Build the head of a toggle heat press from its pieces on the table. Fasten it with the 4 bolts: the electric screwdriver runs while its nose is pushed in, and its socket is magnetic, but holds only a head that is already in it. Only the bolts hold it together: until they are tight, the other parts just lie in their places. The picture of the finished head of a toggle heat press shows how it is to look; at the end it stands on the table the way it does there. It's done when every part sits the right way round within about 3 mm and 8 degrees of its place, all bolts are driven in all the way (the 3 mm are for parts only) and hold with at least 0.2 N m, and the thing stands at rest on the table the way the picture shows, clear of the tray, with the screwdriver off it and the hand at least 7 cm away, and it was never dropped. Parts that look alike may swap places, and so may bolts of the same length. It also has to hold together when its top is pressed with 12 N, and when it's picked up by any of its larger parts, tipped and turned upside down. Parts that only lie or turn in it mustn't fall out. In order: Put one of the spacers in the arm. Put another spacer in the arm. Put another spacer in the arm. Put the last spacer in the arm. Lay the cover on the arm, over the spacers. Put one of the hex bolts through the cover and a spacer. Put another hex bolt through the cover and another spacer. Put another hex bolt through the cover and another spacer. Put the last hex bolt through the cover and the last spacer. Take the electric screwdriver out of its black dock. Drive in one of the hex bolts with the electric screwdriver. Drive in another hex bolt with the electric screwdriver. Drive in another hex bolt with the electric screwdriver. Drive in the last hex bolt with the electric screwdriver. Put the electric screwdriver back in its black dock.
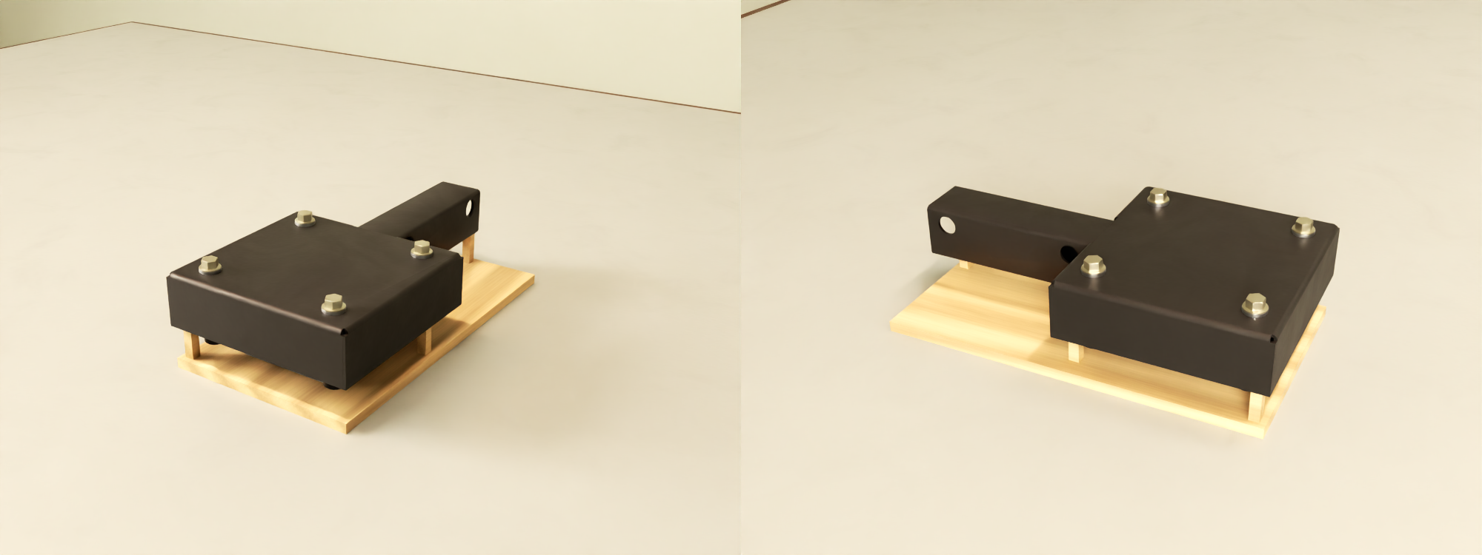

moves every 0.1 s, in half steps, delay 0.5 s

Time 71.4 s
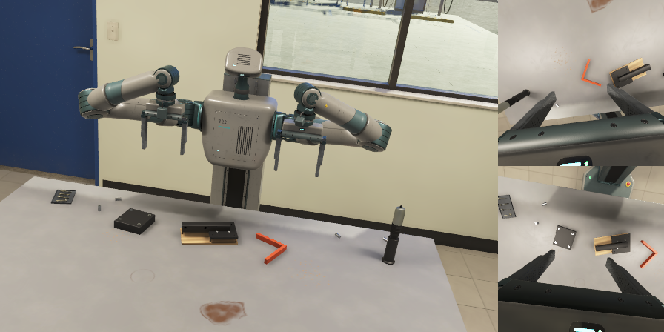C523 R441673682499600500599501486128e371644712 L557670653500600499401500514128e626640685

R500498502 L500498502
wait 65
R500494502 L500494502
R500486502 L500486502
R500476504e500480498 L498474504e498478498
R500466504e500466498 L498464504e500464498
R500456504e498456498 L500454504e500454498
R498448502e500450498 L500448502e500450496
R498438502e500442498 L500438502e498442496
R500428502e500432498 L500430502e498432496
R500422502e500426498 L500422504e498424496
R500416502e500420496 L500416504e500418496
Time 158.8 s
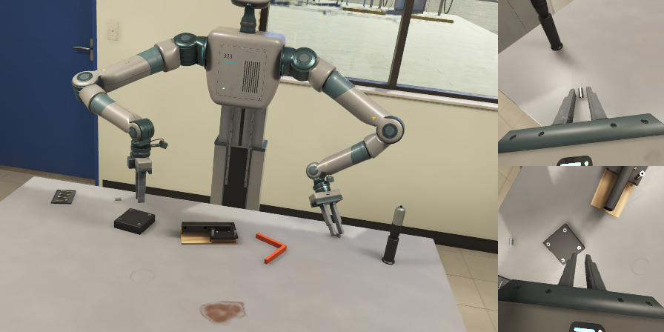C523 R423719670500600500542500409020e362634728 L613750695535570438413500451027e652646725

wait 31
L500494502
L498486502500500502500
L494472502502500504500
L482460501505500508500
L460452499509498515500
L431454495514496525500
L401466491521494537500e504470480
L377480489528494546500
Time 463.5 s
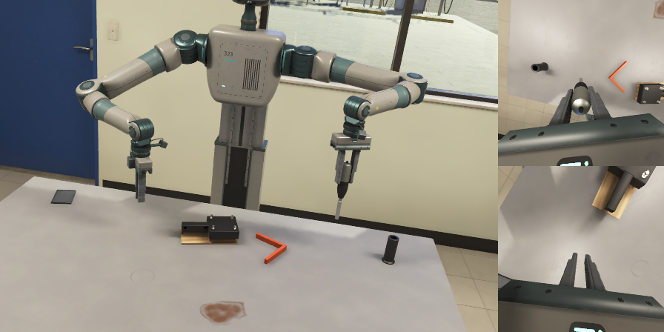C523 R423718671500600500544500410018e364643732 L598679662500600499404500473036e660604720

L369498514
L369496512
L369496512e391506414
L368496510
L369494512
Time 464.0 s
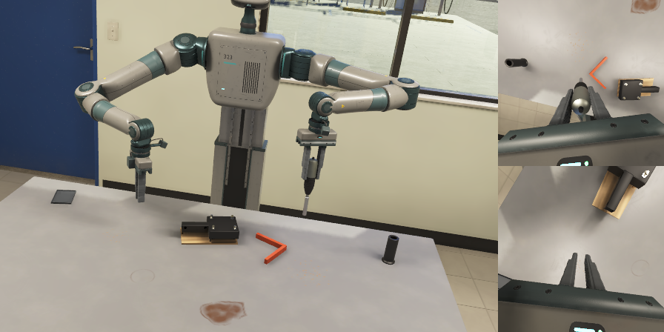C523 R423718670500600500544500410018e364644732 L568679664500600499404500473036e646604698

L369494512
R500498502 L369494512e373506439
L369496512
L371498512
L377500511
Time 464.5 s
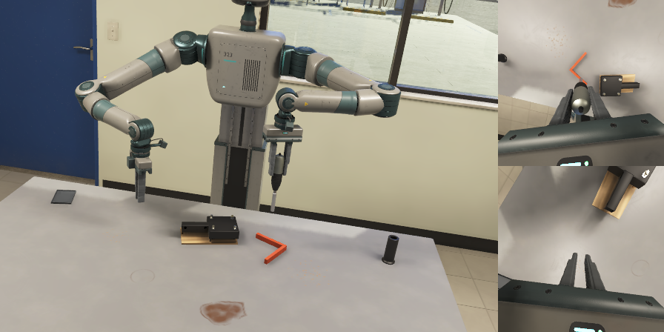C523 R423718671500600500544500410018e364644732 L540679666500600500404500472036e624607679

L390516510
L412536509e411526487
L442564506
L468584504
L488588503
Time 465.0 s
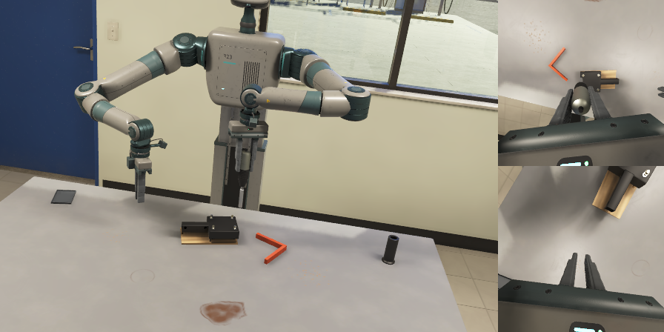C523 R422719671500600500544500410018e364645732 L510679668500600500404500473036e595608666

L500576502
L504550504
L504526504
L502508502
hold
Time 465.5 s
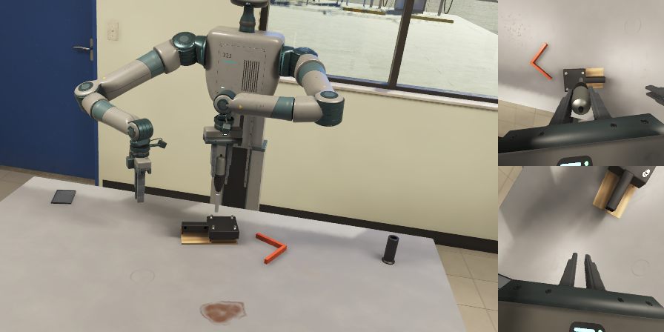C523 R422719671500600500544500410018e364644732 L492689669500600500404500473036e577615663

hold
hold
hold
hold
hold
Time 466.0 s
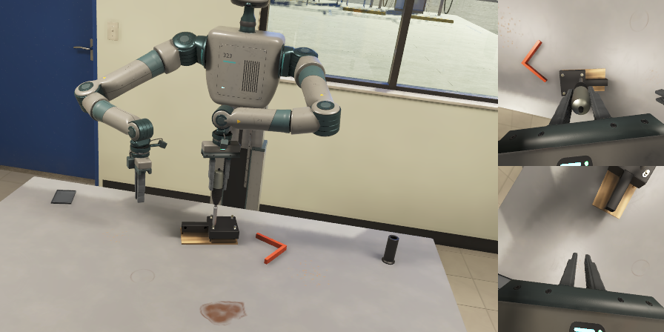C523 R422719671500600500544500410018e364644732 L491700669499600499404499473036e576623664

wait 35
L506500504
L508504503e504498500
L510506503
L508504501
L504502502
L502502502
hold
hold
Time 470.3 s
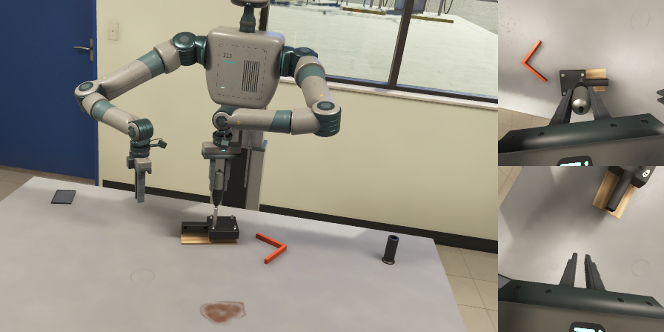C523 R422719671500600500544500410018e364644732 L492702669499600499404499473036e577623664

hold
hold
hold
hold
hold
hold
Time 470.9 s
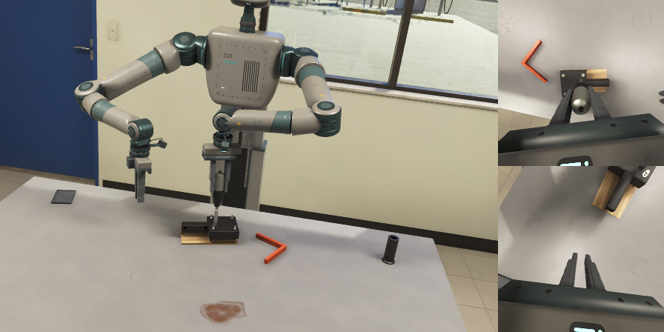C523 R422719671500600500544500410018e364644732 L492702669500600499404499473036e577623664

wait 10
L502496502
L502490504
L502482502
L502468500
L502464494
L497470484
L494482478
L494492478
L497494482
hold
hold
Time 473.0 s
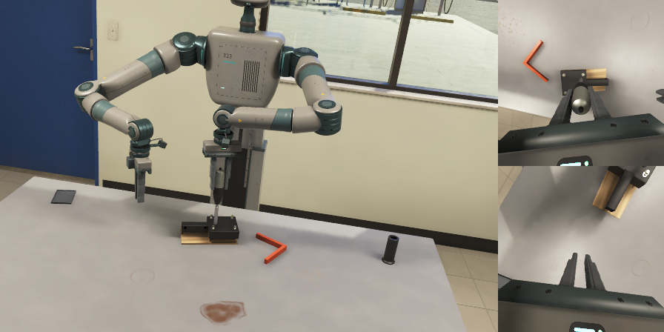C523 R422719671500600500544500410018e364644732 L492699669499600500404499473036e577621664

L502496502
hold
hold
hold
hold
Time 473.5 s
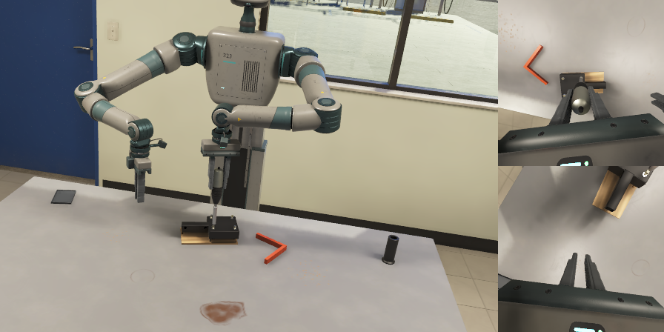C523 R422719671500600500544500410018e364644732 L491697665499600500404499473036e576620663

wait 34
L502498502
L502502502
L500506502
L500506502
L502506502
L502506502
L502504502
L502502502
